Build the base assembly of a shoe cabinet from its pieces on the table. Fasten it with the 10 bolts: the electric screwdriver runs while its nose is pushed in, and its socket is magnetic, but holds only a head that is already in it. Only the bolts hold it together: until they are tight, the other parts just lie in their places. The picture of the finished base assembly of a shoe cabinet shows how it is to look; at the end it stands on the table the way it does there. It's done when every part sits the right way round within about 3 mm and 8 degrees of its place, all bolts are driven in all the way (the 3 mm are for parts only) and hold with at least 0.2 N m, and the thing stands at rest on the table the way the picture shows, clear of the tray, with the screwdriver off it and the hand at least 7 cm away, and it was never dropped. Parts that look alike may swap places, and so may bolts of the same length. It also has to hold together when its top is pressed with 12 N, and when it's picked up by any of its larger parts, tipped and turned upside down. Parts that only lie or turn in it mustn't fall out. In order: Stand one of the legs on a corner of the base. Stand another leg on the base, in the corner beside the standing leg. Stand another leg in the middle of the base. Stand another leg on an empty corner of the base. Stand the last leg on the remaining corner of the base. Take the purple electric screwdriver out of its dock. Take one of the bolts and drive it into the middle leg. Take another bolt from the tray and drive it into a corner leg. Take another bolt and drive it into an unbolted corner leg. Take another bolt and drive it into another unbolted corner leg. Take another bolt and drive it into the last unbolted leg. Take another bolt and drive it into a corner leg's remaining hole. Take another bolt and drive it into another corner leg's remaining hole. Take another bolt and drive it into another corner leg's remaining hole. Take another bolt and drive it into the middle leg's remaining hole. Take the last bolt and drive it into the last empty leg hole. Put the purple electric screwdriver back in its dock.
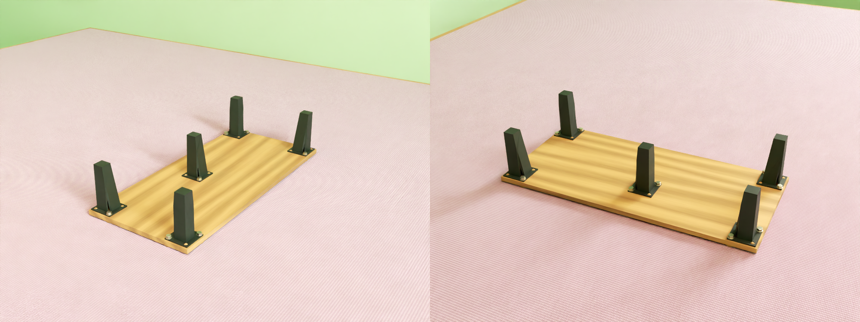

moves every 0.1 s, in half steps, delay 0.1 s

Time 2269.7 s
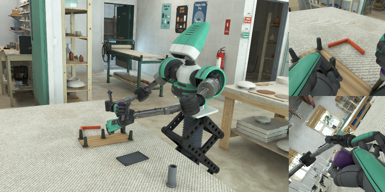C514 R485621650596488473473499404000t535563603i520535571m505536568r491533563l478532560e501622749 L462651630501577564600500499000t521456581i518453624m506457574r490460566l478461560e565590581

Ri502510483
R494512500
R494512498
hold
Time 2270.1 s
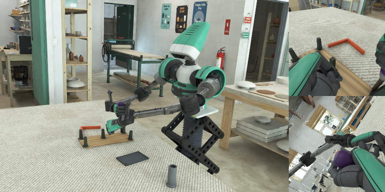C514 R485621650596488473473499404000t536563603i520535571m505536568r491533563l478532560e501622749 L462651630501577564600500499000t521456581i518453624m506457574r490460566l478461560e565590581

R496514498
hold
hold
R496514500
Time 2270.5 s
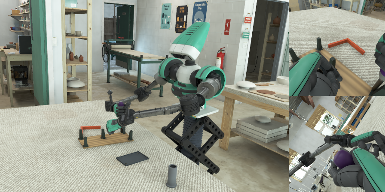C514 R485621650595488473472499404000t536563603i520535571m506536568r491533563l478532560e501622749 L462651630501577564600500499000t521456581i518453624m506457574r490460566l478461560e565590581

hold
hold
hold
hold
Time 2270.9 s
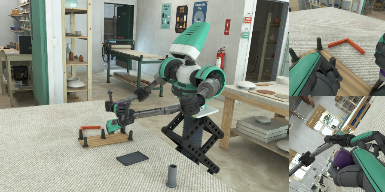C514 R486621650595488473472499404000t536563603i520535571m506536568r491533563l478532560e501622749 L462651630501577564600500499000t521456581i518453624m506457574r490460566l478461560e565590581

hold
hold
hold
hold
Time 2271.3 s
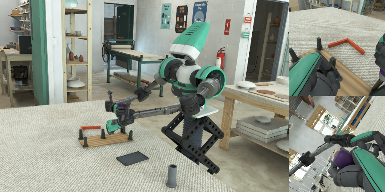C514 R486621650596488473473499404000t536563603i520535571m506536568r491532562l478531559e501622749 L462651630501577564600500499000t521456581i518453624m506457574r490460566l478461560e565590581

Rr498512493l500511490
hold
R494510500
R496506502
